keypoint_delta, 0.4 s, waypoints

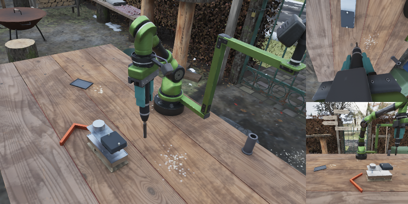R 5 423 628, 7 100 -4, 53 -1 85, 33. Camera 756, 4 56 82, 100 -7 0

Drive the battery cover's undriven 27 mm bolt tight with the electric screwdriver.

R435508503483501523489502492
